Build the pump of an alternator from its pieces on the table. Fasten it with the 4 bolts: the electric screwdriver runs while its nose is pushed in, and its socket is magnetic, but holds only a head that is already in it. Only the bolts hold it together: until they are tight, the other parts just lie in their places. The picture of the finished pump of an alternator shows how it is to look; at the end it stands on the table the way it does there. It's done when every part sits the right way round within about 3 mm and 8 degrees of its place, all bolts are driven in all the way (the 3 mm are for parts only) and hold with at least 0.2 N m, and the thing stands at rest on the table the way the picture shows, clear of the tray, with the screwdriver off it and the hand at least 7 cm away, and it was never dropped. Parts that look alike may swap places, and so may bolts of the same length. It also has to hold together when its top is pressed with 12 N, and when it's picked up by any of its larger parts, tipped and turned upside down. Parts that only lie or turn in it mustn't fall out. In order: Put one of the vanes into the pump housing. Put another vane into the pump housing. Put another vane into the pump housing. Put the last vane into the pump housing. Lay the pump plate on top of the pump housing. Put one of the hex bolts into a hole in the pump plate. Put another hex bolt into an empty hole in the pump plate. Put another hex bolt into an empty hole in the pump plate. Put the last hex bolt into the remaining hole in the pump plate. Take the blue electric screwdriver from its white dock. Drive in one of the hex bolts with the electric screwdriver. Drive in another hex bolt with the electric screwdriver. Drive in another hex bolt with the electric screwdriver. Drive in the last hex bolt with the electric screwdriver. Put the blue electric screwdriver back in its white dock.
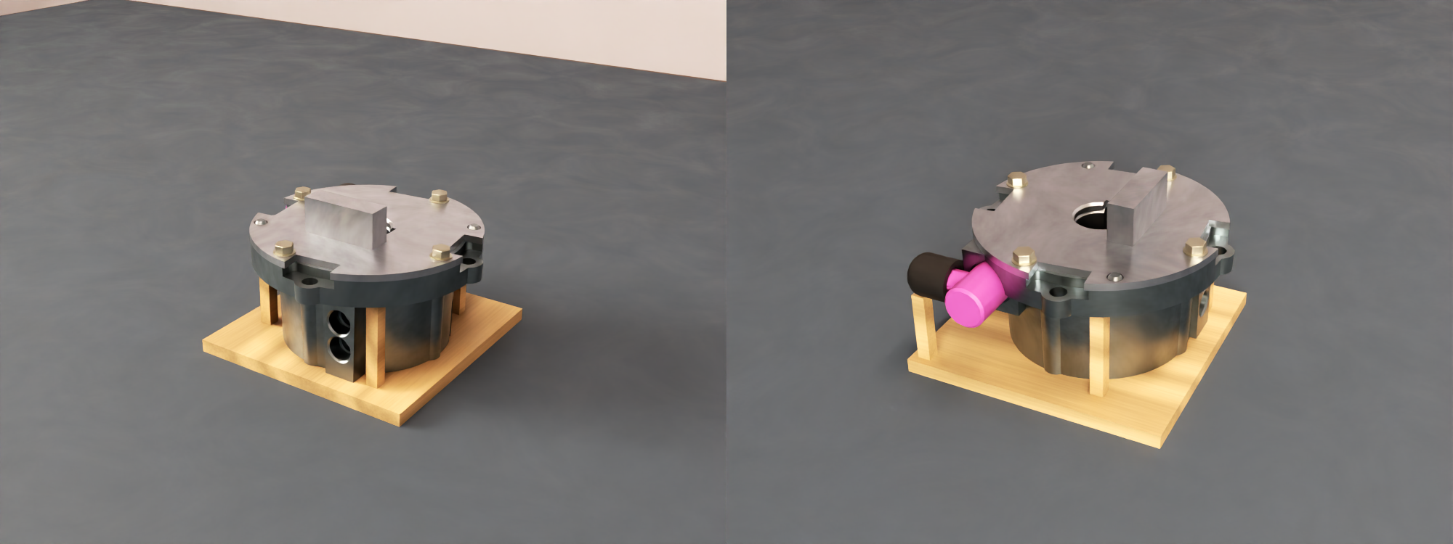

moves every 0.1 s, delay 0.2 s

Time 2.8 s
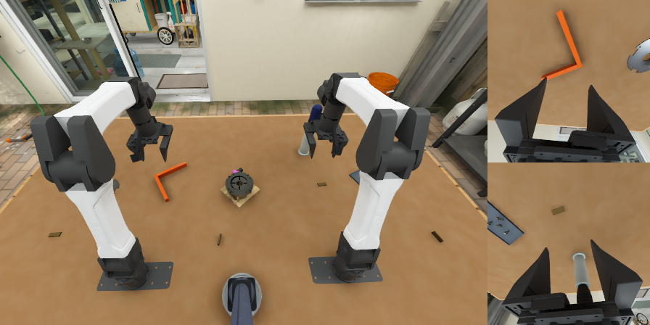C549 R569632370502600504400502497075 L421631366499600508400499502075

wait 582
R500498500
R500494498500501499500
R500490495500504498496
R502488489501508495500
R502487482502514493491
R503489475503521489500
R504492472505527487490
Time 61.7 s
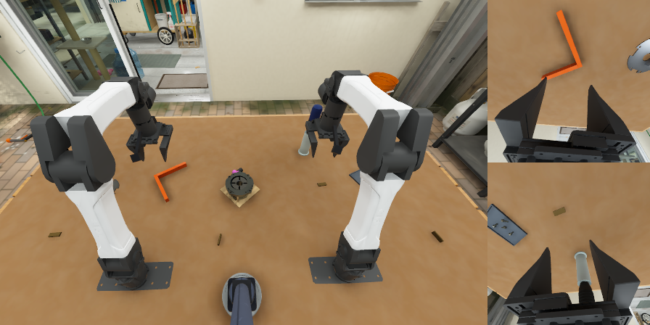C549 R569629368505600505400505504063 L421631366499600508400499502075

R505497472508531485500
R505502476511532485491
R504506482512532485500
R504509487514532485491
R504511490516531485500
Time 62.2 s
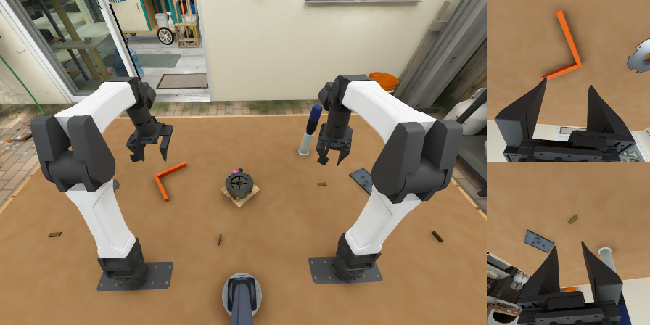C549 R571627356528596509415520548044 L421631366499600508400499502075

R504514494518529484495
R504516498519528484500
R504521504520527484500
R504526511520525484500
R504530516518522484500
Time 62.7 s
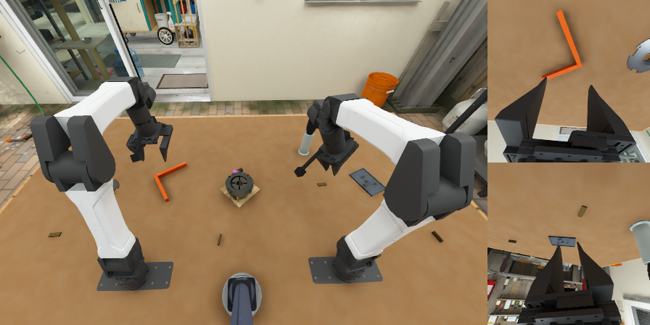C549 R572633353554583514452516586030 L421631366499600508400499502075

R503530518516517486500
R502526516512512489503
R501519511508508493500
R501512507505504496495
hold
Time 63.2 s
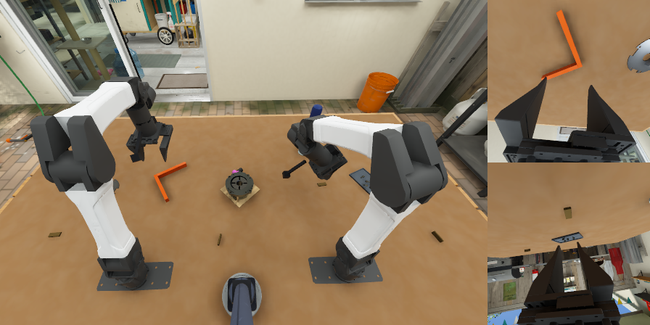C549 R573645360573566515481498598033 L421631366499600508400499502075

hold
hold
hold
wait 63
R501503501500501500500
R501507500499501500500
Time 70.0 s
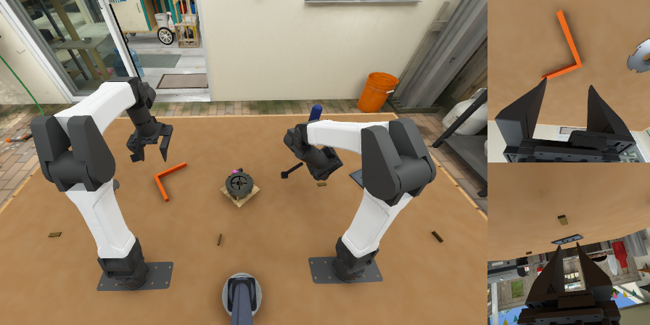C549 R573648361575564515483496599028 L421631366499600508400499502075

R501512499498501500500
R500517499498500501503
R500522499498500501500
R500524499498500501497
R500521499498500501500
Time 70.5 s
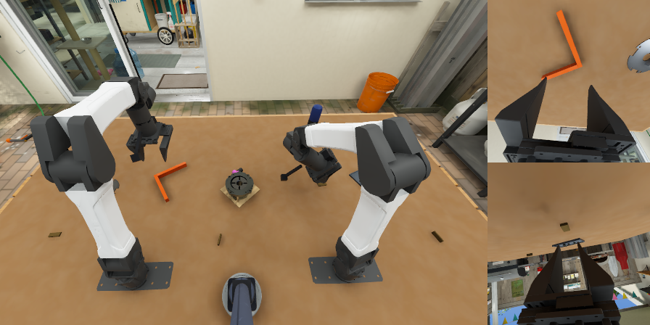C549 R573653361575565514484498599031 L421631366499600508400499502075

R500517499498500501497
R500511499
R500507499500500500497
R499504500
R499504500500500501497
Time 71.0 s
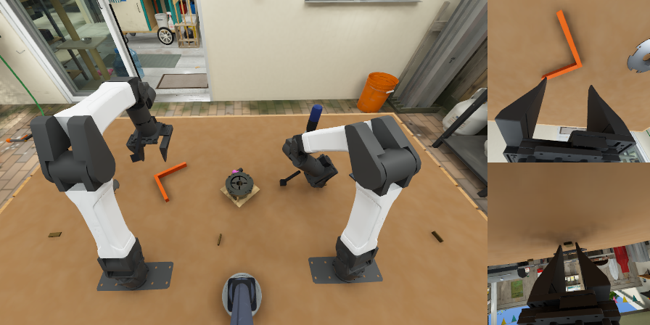C549 R573660360575565513483500599022 L421631366499600508400499502075

hold
R499503500500500501497
hold
R499503500500501501497
hold
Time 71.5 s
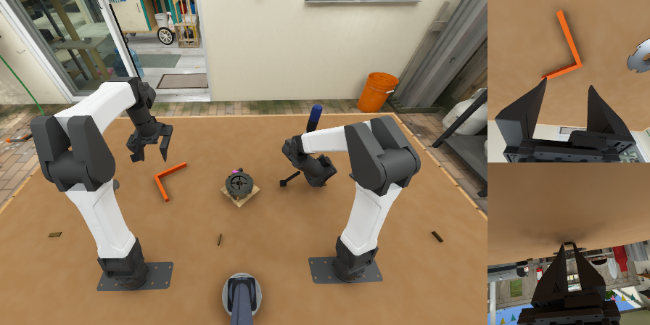C549 R573660360575565513483500599017 L421631366499600508400499502075

R499503500500501502497
hold
hold
R499503500500500501497
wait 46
R498500500
R497495499499499502500
R494488499498495502500
R493480499496491502500
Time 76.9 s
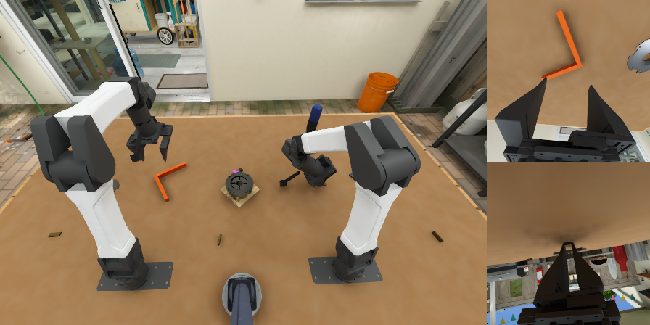C549 R573659360575565513483500599012 L421631366499600508400499502075

R489474498493485502500
R485471496490479501500
R481471495488473500500
R479474495486471499500
R477477495485469498500
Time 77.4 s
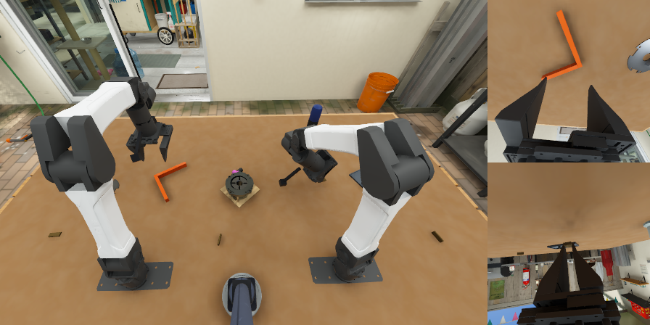C549 R569649359571567522462509592012 L421631366499600508400499502075

R477480495484469497500
R478484495484469495500
R479487495483469494500
R480490495483470493500
R480493494483471492500
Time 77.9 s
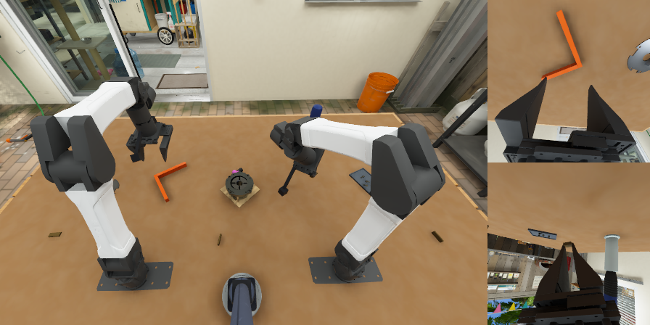C549 R558640357561570537426533559012 L421631366499600508400499502075

R481496494483471491500
R482497493482471490500
R481497493482470490500
R480497493483470489500
R480497492483471489500
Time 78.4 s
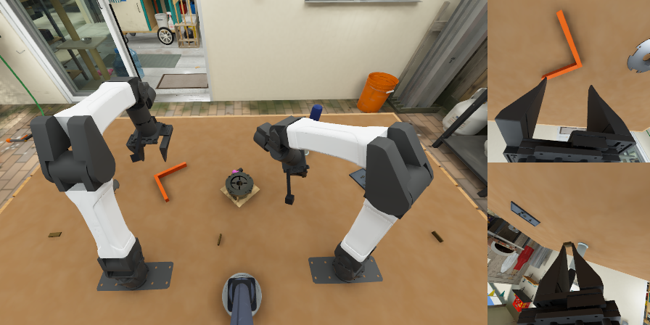C549 R549637354553572544417555509012 L421631366499600508400499502075

R481498492483470489500
R482499491484470489500
R482498491485470488500
R482498491485470487500
R483498491484471487500
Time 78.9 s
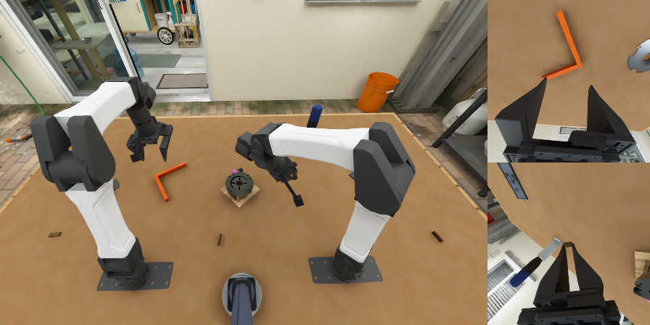C549 R540636350545575548438566457012 L421631366499600508400499502075

R484500491484471487500
R485503490484471486500
R486506489484472484500
R488508488484473483500
R488509488484473483500
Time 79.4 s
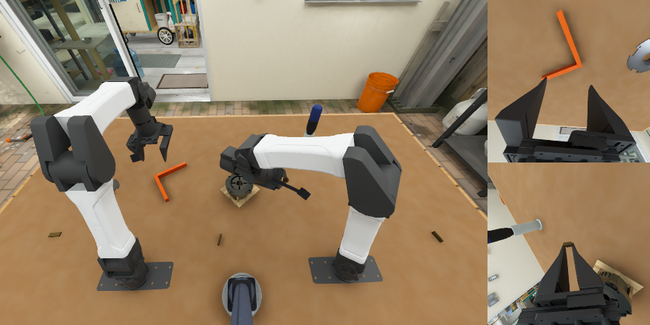C549 R532636346540577550481560423012 L421631366499600508400499502075

R488509489483473483500
R488511489483474483500
R488512488483474482500
R489514488484475482500
R489516489484476482500
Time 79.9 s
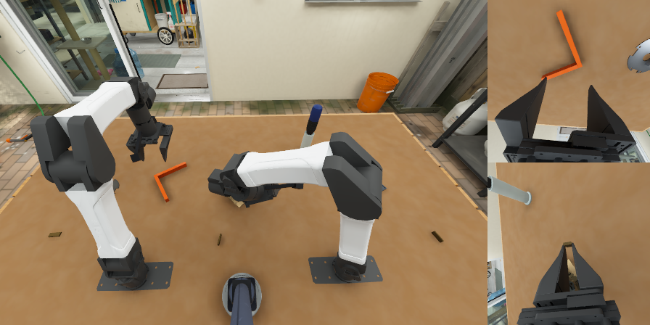C549 R527640341542577548531537413012 L421631366499600508400499502075

R490517490486479483500
R491516492488483486500
R494513494491488490500
R497509495494492494500
R499506497497496497500
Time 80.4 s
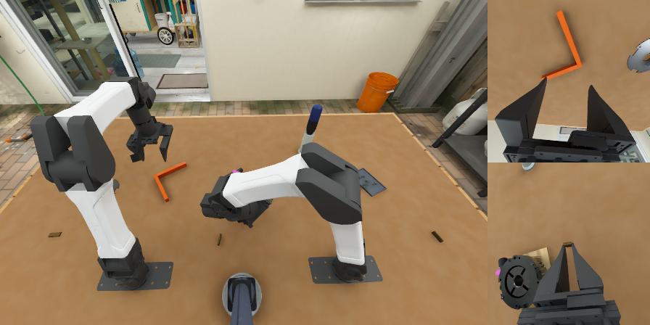C549 R522648337547575547565507424012 L421631366499600508400499502075

hold
hold
hold
hold
hold
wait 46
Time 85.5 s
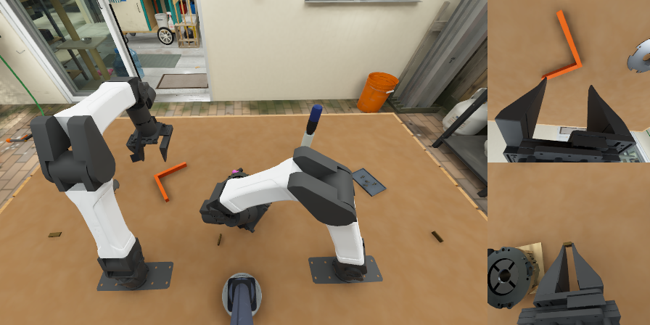C549 R521649336548574546568501427012 L421631366499600508400499502075

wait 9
R500502500
R500504500498500500500
R500507500
R500511500498501501500
R499513500498501501500
R499513500498500501500
R499512500498500501500
R500509500
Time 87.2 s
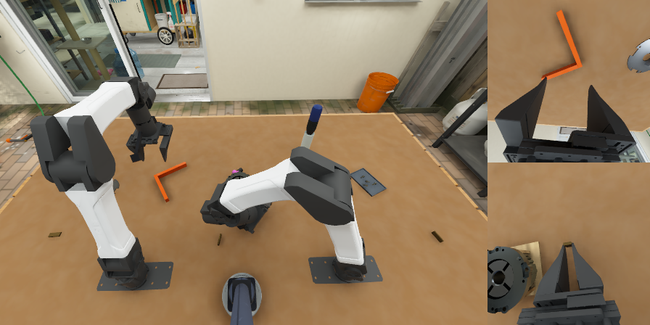C549 R521653336548576545568501426012 L421631366499600508400499502075

R500506500499500500496
R500503500499500500508
R500502500499500500514
R500502500499500500512
R500501500499500500503
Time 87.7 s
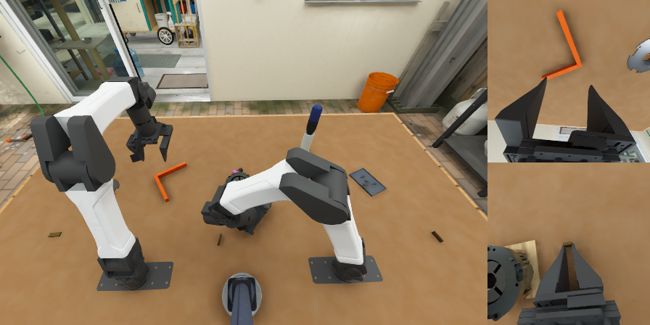C549 R521655337547576544568500426023 L421631366499600508400499502075

R500497500
R501492499500500501500
R501488499500503503500
R501486499500506505500
R501486499501511509500
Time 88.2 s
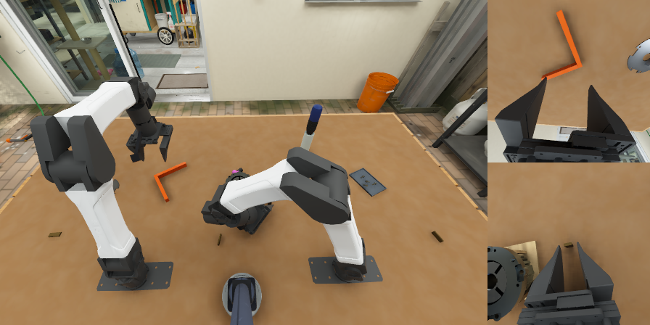C549 R522654337547577544568500426029 L421631366499600508400499502075

R501488499502516513503
R500493499502522518500
R499497499502526520497
R498499499501528521497
R498499499501529521497
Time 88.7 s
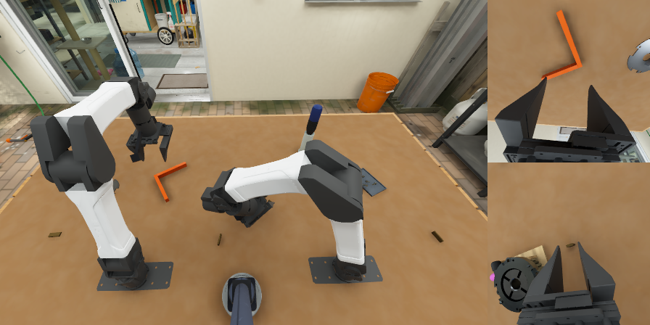C549 R522649336540585535548514413032 L421631366499600508400499502075

R498499500501529520500
R498499500500530519500
R498499500499530518500
R499498500498531517507
R499498500498531517500
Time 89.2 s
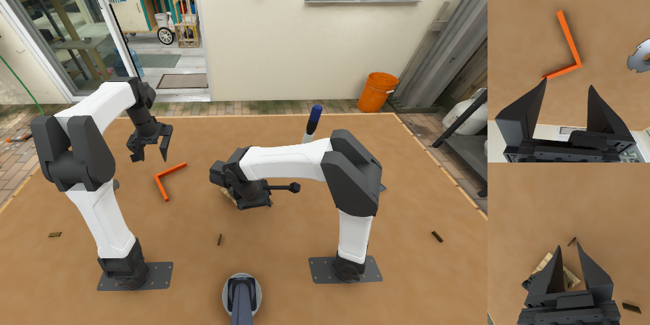C549 R522649336523595521498522403029 L421631366499600508400499502075

R499498500497531516497
R499498500497531515500
R498499500496530514500
R498500501496526512500
R499501501496521509500
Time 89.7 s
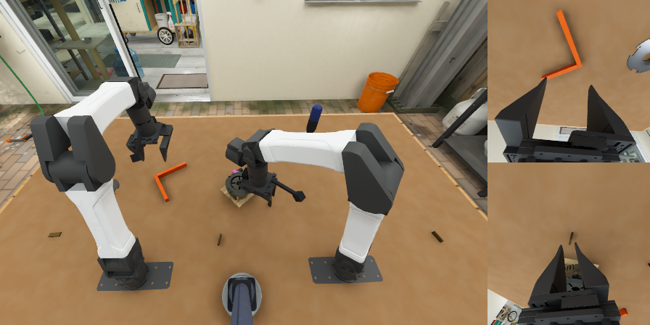C549 R522648337505599510447511416022 L421631366499600508400499502075

R499502501497514506500
R499502500498508504500
R499501500500504502500
R499500500500502501500
hold
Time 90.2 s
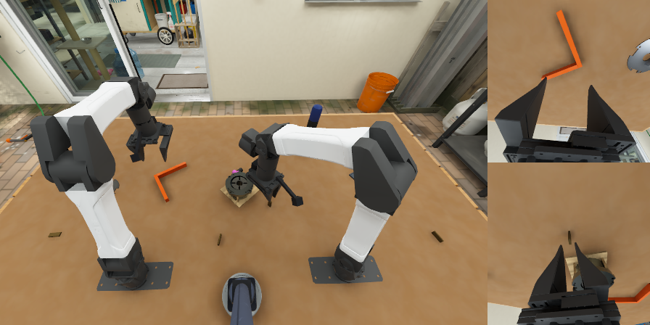C549 R522649337495600505427500431022 L421631366499600508400499502075

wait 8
R499500500500500501503
R499503500500501500500
R499506499499501500493
R500509499
R500511499500500500495
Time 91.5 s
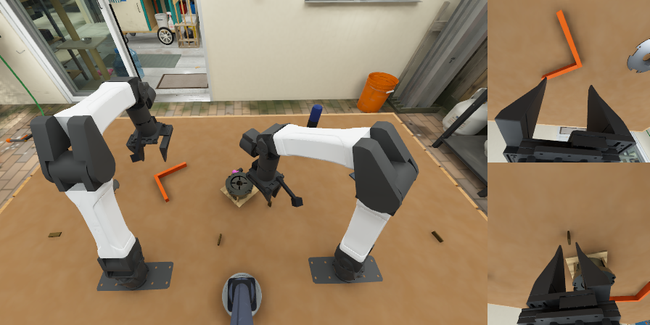C549 R522649337495600505427500432023 L421631366499600508400499502075

R500511500
R500509500500501500496
R499507500
R499504500500500500500
hold
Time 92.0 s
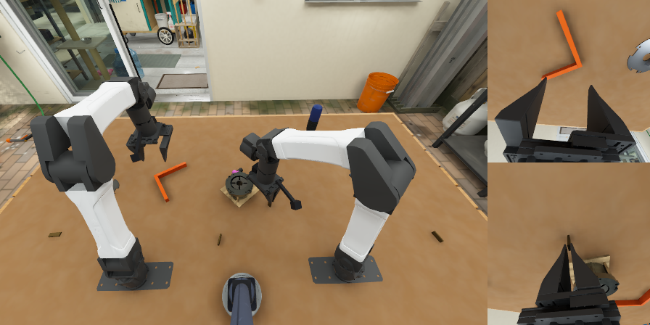C549 R522653337495600505426500432008 L421631366499600508400499502075

R500502501500500500497
hold
R499501500
hold
R500501501500500500497
hold
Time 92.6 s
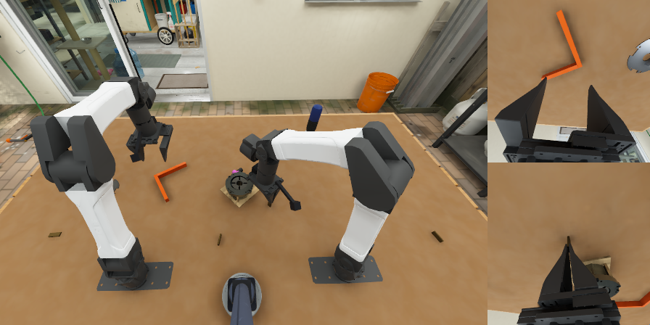C549 R522654337495600505426500432003 L421631366499600508400499502075

R499501500
R499501500500500500504
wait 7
R500499500
R500494500501500500500
R498487501504502500500
R494478503508505501500
R488472506513509502500
R481467510517514504500
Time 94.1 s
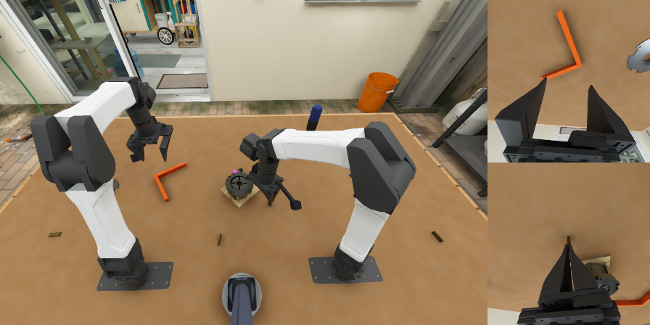C549 R522651337495600508425501434003 L421631366499600508400499502075

R475467512520519506500
R472470513521523507500
R469476513521526508500
R468485512519528508500
R469494511517527508500
